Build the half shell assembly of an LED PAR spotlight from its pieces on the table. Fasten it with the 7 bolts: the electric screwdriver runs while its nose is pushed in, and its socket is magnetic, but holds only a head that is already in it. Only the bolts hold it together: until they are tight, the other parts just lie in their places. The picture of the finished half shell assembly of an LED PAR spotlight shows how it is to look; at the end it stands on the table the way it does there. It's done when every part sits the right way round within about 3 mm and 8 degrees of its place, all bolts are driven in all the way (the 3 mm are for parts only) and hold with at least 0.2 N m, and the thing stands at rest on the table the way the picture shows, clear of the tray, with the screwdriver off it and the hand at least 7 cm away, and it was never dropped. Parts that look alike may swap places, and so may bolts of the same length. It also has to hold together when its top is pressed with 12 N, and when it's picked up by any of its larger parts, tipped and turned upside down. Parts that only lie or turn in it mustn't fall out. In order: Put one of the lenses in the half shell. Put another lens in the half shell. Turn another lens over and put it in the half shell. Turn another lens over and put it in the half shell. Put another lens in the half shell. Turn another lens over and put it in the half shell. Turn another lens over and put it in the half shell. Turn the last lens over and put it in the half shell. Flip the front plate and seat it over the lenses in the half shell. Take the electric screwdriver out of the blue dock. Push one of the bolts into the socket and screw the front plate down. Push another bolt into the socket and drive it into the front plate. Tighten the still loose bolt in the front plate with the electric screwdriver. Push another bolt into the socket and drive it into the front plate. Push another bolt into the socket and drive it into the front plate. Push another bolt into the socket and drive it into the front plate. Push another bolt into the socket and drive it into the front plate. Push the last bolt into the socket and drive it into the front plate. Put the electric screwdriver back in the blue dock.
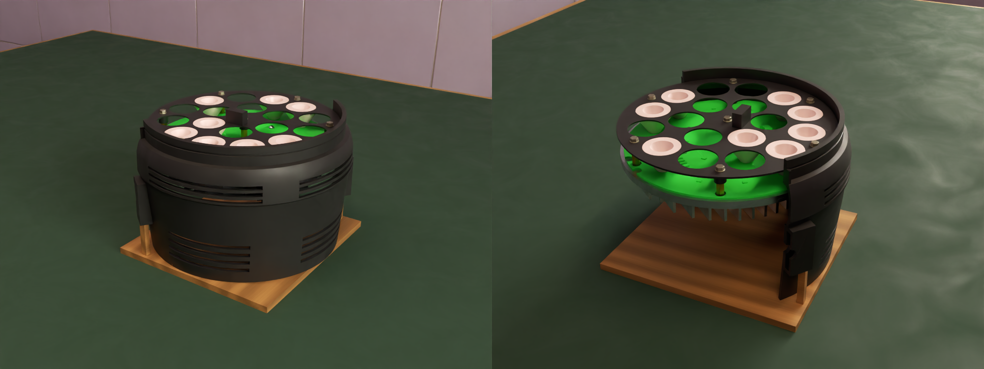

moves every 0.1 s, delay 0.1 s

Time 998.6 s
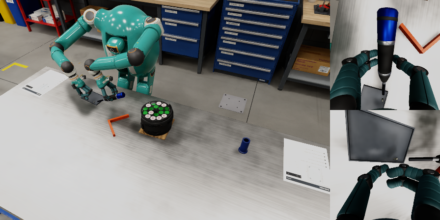C542 R369738551531594490590467470000t500500646i512511608m488511609e313685621 L416726537544589486468501405028t500524645i512478646m488478646e459651528

L496501502
L498500501
hold
hold
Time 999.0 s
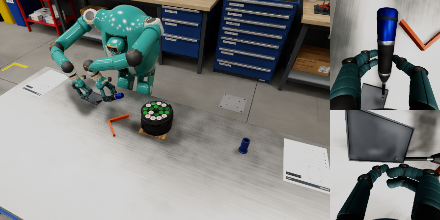C542 R369738551531594490590467470000t500500646i512511608m488511609e313685621 L415727538543589486469500405028t500524645i512478646m488478646e458652528

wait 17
Li500518494
hold
hold
R505502500 L498500501
R512505499 L496502502500501501500
R515507499 L495504502
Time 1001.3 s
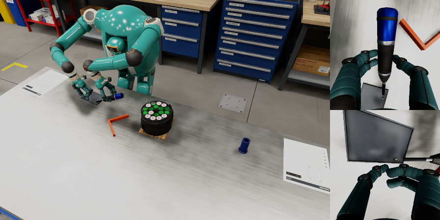C542 R372739551531594490590467470000t500500646i512511608m488511609e314686620 L414727538543589486468500405028t500524645i512478646m488478646e458652528

R514508498 L495504502
R509507499 L496503501
R505506500 L497502501
R502504500
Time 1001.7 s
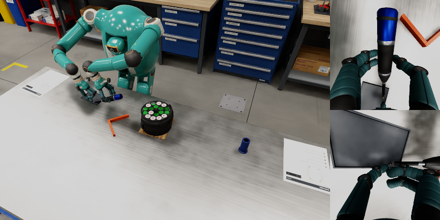C542 R376742550531594490590467470000t500500646i512511608m488511609e316688618 L412729538542589486468500405028t500524645i512478646m488478646e456653529

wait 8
L500499500
hold
hold
hold
L499499500
R501500500 L498499501
L497499501
